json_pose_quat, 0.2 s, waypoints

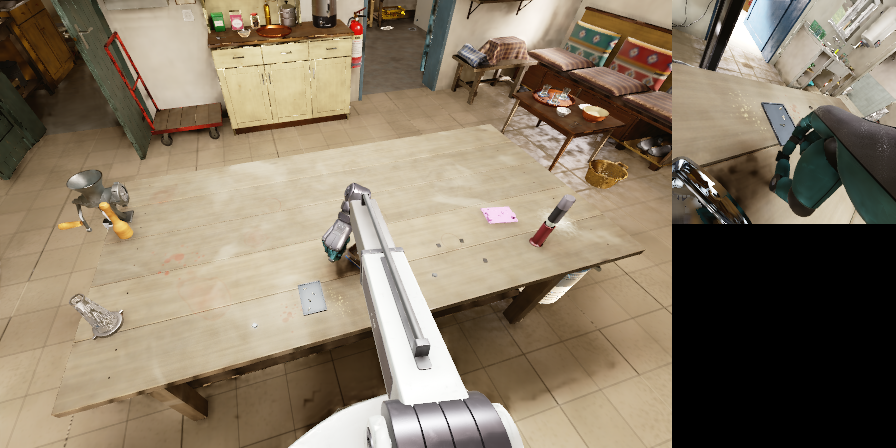R 626 -25 62, -7 9 -99, -62 78 12, 0, tips 17 37 104, 19 58 104, 7 33 75, -8 29 68, -17 31 60. Base. Camera 31 149 905, 65 -19 -73, -27 -96 0
{"arm": {"position": [0.626, -0.025, 0.062], "rotation": [0.020, 0.327, -0.943, -0.055], "gripper": 0.000, "thumb": [0.017, 0.037, 0.104], "index": [0.019, 0.058, 0.104], "middle": [0.007, 0.033, 0.075], "ring": [-0.008, 0.029, 0.068], "little": [-0.017, 0.031, 0.060]}, "base": [0.000, 0.000, 0.000]}

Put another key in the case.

{"arm": {"position": [0.628, -0.078, 0.062], "rotation": [0.018, 0.282, -0.957, -0.061], "thumb": [0.018, 0.039, 0.103], "index": [0.020, 0.054, 0.101], "ring": [-0.008, 0.029, 0.066], "little": [-0.017, 0.031, 0.061]}}
